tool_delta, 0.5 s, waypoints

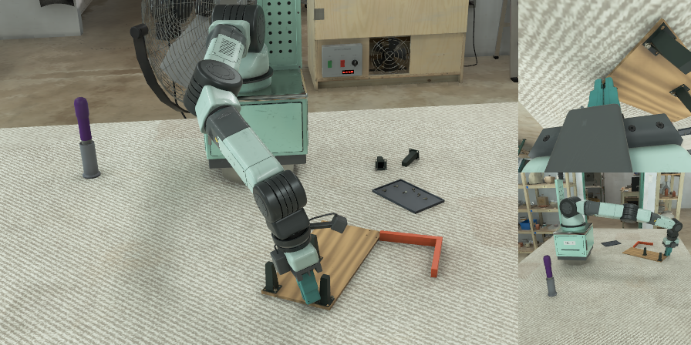R 60 809 1187, 23 97 8, -32 0 95, 5. Camera 840, -2 42 91, 100 4 0

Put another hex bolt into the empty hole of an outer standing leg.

R500501507500500500501
